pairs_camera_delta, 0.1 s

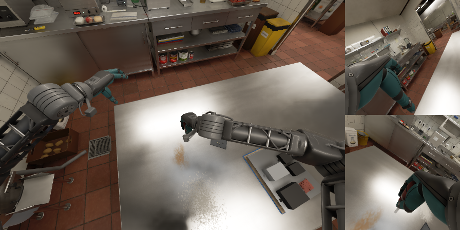R 64 70 576, -5 57 82, -33 -78 53, 17, tips 15 28 124, 21 55 123, 10 65 125, -11 43 55. L -225 -111 495, 19 9 98, -34 94 -2, 96, tips 15 12 123, 21 -106 124, 4 -106 125, -13 -107 122. Base. Head 3 59. Camera 1471, 0 -51 -86

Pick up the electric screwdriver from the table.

R: position x=+0 y=-1 z=-1 rotation rx=+0.0 ry=+0.0 rz=+0.0 grip=-16 thumb thumb_x=+6 thumb_y=+43 thumb_z=-21 index index_x=-2 index_y=-15 index_z=-7 middle middle_x=-6 middle_y=-27 middle_z=-13 ring ring_x=+0 ring_y=+0 ring_z=+1 | L: position x=+0 y=+0 z=+0 thumb thumb_x=+0 thumb_y=+0 thumb_z=+0 index index_x=+0 index_y=+0 index_z=+0 middle middle_x=+0 middle_y=+0 middle_z=+0 ring ring_x=+0 ring_y=+0 ring_z=+0
